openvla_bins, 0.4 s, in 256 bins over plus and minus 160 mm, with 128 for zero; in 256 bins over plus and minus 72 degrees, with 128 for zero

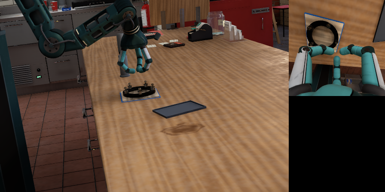R -23 -83 1576, 12 96 23, -20 26 -95, 17, tips 0 -17 137, 15 8 136, -15 8 136. Base. Camera 1194, -11 -96 -27

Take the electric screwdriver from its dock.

125 104 121 128 128 128 31 128 128 128 128 128 128 128 128 128 128 128 128
